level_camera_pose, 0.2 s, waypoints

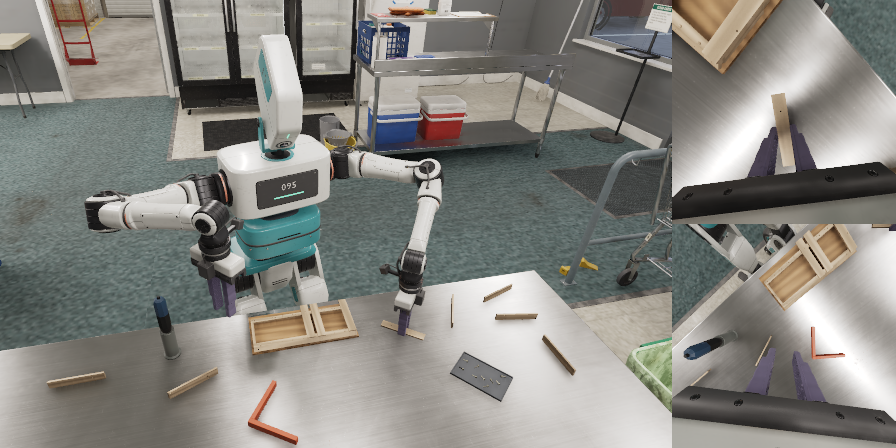R -250 773 793, 0 100 0, 83 0 -55, 32. L 237 1022 974, 0 100 0, 42 0 91, 23. Base. Camera 1035, 2 55 83, 100 -3 0
R437693448500600500583500445032 L559755494500600500542500591023 B500500500

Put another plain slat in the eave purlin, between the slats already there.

L559753494500600500542500591000
